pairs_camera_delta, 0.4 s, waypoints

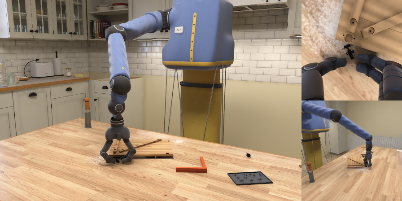R -149 285 1261, 1 98 19, 97 -6 25, 24, tips 0 -24 159, 15 22 160, -15 22 160. Base. Camera 523, 0 -98 -19

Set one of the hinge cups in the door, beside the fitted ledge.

position x=+1 y=+5 z=+2 rotation rx=-0.2 ry=-0.4 rz=-0.4 thumb thumb_x=+0 thumb_y=+0 thumb_z=+0 index index_x=+0 index_y=+0 index_z=+0 middle middle_x=+0 middle_y=+0 middle_z=+0
